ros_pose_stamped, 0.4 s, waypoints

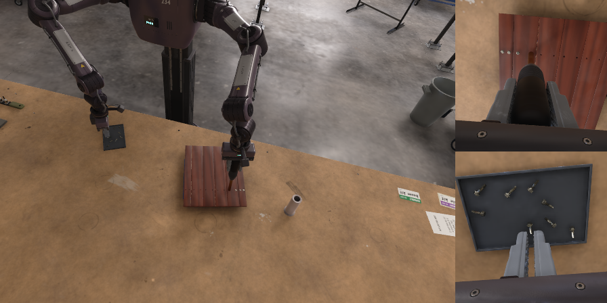R 464 -152 36, 0 1 -100, 87 49 1, 6. L 597 449 196, 0 1 -100, 27 -96 -1, 33. Base. Camera 1228 452 1038, -64 -4 -77, -21 97 12
right_pose: {position: {x: 0.4638, y: -0.1520, z: 0.0360}, orientation: {x: -0.505, y: -0.863, z: -0.003, w: 0.000}}
right_gripper: {position: 0.0063}
left_pose: {position: {x: 0.5975, y: 0.4495, z: 0.1958}, orientation: {x: -0.991, y: -0.134, z: -0.002, w: 0.004}}
left_gripper: {position: 0.0334}
base: {forward: 0.0000, left: 0.0000, turn_left: 0.000}

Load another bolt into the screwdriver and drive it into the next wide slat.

right_pose: {position: {x: 0.4653, y: -0.1545, z: 0.0479}, orientation: {x: -0.505, y: -0.863, z: -0.003, w: 0.000}}
right_gripper: {position: 0.0081}
left_pose: {position: {x: 0.5973, y: 0.4505, z: 0.1899}, orientation: {x: -0.991, y: -0.133, z: -0.003, w: 0.005}}
left_gripper: {position: 0.0005}
base: {forward: 0.0000, left: 0.0002, turn_left: 0.000}
